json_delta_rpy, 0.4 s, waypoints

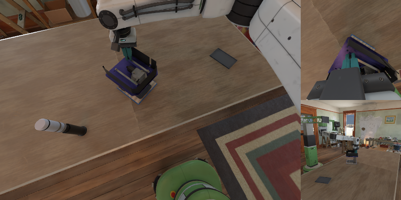R 888 142 158, -1 0 -100, -29 -96 0, 6. Base. Head -20 68. Camera 495 176 560, 34 -13 -93, -34 -94 0

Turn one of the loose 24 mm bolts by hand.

{"arm": {"position": {"x": 0.6, "y": 0.7, "z": -0.4}, "rotation": {"roll": -0.2, "pitch": -0.3, "yaw": -46.7}, "grip": 0.15}, "base": {"forward": -0.1, "left": 0.5, "turn_left": 0.0}, "head": {"pan": -0.1, "tilt": 0.0}}
